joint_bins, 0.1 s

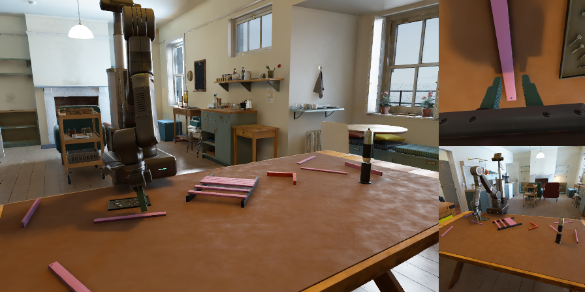R joints 12 51 107 25 23 72, 416 -101 38, 5 15 -99, -95 30 -1, 32. Torso joints 490. Base. Camera 1356 -373 415, -84 51 -19, 52 85 -1

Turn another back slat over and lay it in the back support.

130 130 129 110 124 143 82 128 128 128 128
